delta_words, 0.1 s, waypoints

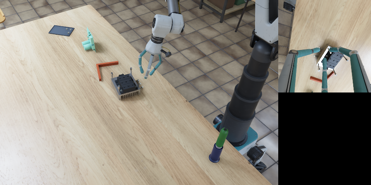R 51 1013 1112, -20 98 -8, -90 -22 -37, 37, tips 0 -25 200, 21 12 199, -21 12 200. Base. Camera 1141, 1 72 69, 100 -1 0

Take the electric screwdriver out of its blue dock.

R right 23 up 23 near 48 tipaway 0 open 10t500493500i506503500m494503500 B500500500
